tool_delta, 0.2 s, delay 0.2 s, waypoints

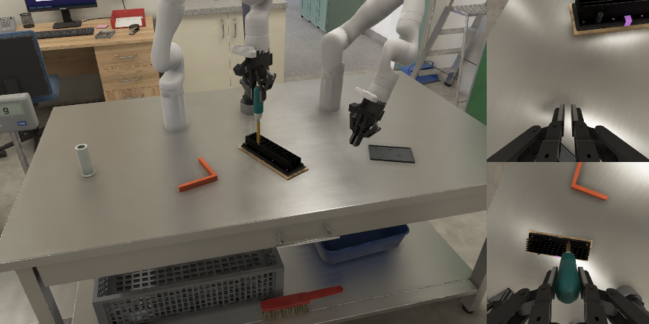R 35 531 1236, 1 100 -1, -73 2 69, 31. L 370 703 1227, -38 90 -20, -50 -1 87, 10. Camera 778, -1 54 84, 100 2 0

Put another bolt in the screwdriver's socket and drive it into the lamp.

R500500501500500500469 L483491491519482453500
